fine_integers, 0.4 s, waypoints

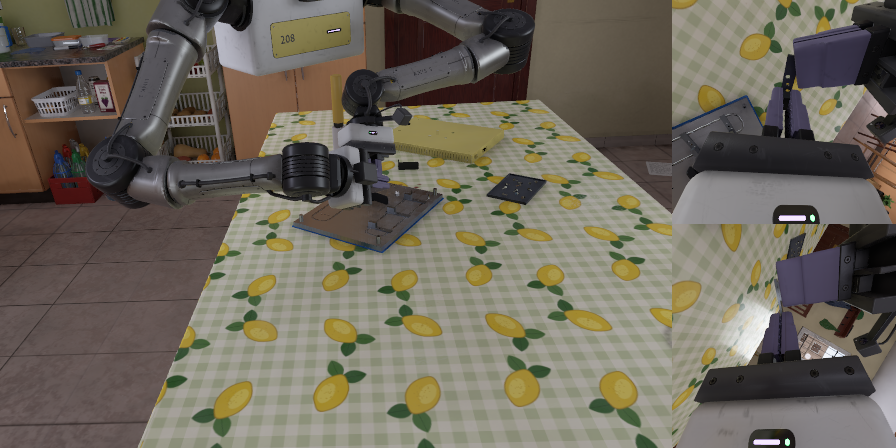R 441 -128 183, -9 90 -44, -50 34 80, 1. L 397 -108 167, 50 -34 -80, -21 -94 27, 7. Base. Camera 1109 -697 571, -72 51 -47, 60 80 -6
44072,-12750,18341,-7231,23981,15410,108,39715,-10755,16679,27019,-1906,7857,746,0,0,0

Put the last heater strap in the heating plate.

44069,-12740,18351,-7230,23978,15414,1208,39700,-10767,16690,26999,-1884,7878,0,-3,-6,-2
